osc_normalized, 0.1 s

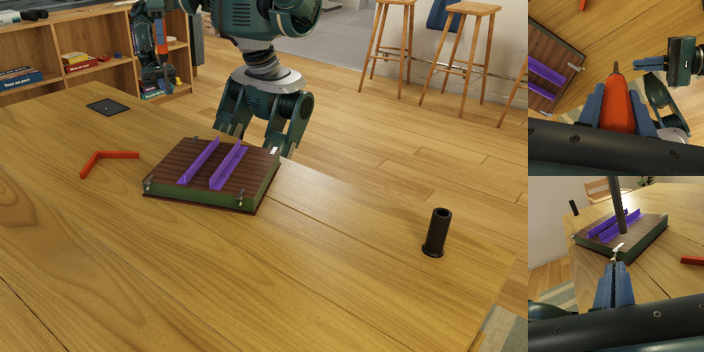R 315 -98 141, 34 91 -23, 94 -35 0, 2. L 352 -54 323, 0 0 -100, -67 -74 0, 30. Base. Camera 1159 1033 661, -65 -55 -52, -65 76 0

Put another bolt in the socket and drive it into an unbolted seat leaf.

[0.000, 0.000, 0.000, 0.000, 0.000, 0.000, 0.97, 0.000, 0.000, 0.000, 0.000, 0.000, 0.000, 0.98, 0.000, 0.000, 0.000]
